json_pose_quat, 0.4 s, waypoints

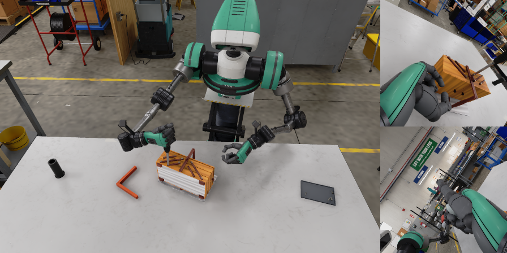R 567 -151 363, -79 58 20, 61 79 13, 0, tips 67 95 79, 21 33 69, 5 30 60, -11 28 55, -27 35 67. L 511 37 164, 0 -93 -36, -98 -6 17, 4, tips 18 -33 106, 18 -61 108, 6 -43 74, -10 -40 66, -22 -39 60. Base. Camera 1273 101 1053, -70 -19 -69, -26 97 -1
{"right": {"position": [0.567, -0.151, 0.363], "rotation": [0.719, -0.156, -0.613, -0.288], "gripper": 0.000, "thumb": [0.067, 0.095, 0.079], "index": [0.021, 0.033, 0.069], "middle": [0.005, 0.030, 0.060], "ring": [-0.011, 0.028, 0.055], "little": [-0.027, 0.035, 0.067]}, "left": {"position": [0.511, 0.037, 0.164], "rotation": [0.436, 0.632, -0.527, 0.364], "gripper": 0.004, "thumb": [0.018, -0.033, 0.106], "index": [0.018, -0.061, 0.108], "middle": [0.006, -0.043, 0.074], "ring": [-0.010, -0.040, 0.066], "little": [-0.022, -0.039, 0.060]}, "base": [0.000, 0.000, 0.000]}

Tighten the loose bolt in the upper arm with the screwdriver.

{"right": {"position": [0.568, -0.151, 0.363], "rotation": [0.723, -0.157, -0.608, -0.288], "thumb": [0.064, 0.096, 0.080], "index": [0.021, 0.034, 0.063], "middle": [0.005, 0.033, 0.058], "ring": [-0.011, 0.029, 0.052], "little": [-0.027, 0.036, 0.063]}, "left": {"position": [0.511, 0.037, 0.163], "thumb": [0.018, -0.033, 0.107], "index": [0.018, -0.061, 0.107], "little": [-0.021, -0.039, 0.060]}}
